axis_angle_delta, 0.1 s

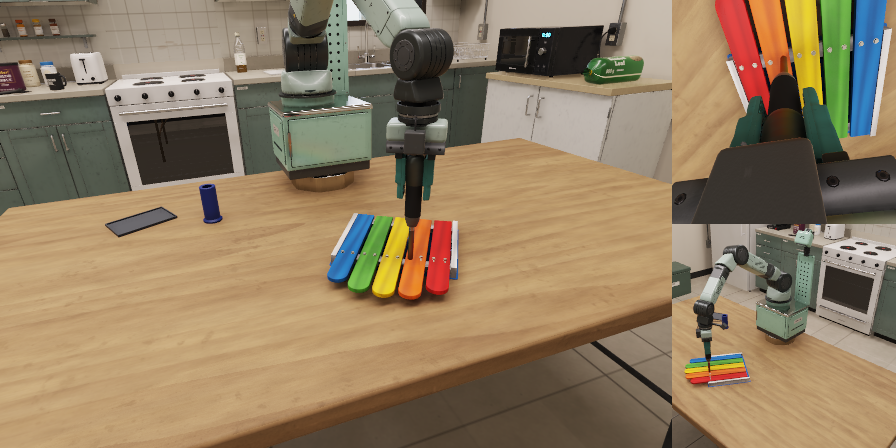R 568 2 167, -1 0 -100, -56 -83 1, 34. Camera 1168 -337 431, -86 28 -43, 32 95 -4

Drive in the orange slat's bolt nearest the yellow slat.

position: 0.0 -0.1 0.2; rotation: 0.10 -0.91 -0.39 0.3; gripper: 2.4
